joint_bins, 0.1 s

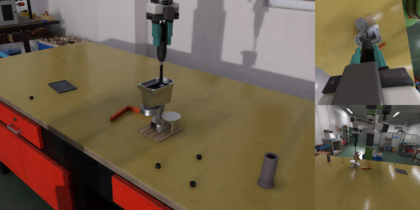R joints -36 78 89 126 -81 -98 17, 621 -143 1112, 0 0 -100, -96 29 0, 33. Torso joints 573. Base. Camera -126 -796 1346, 67 60 -43, 67 -74 2

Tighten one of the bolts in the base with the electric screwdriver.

129 127 130 135 129 127 120 1 130 128 128 128
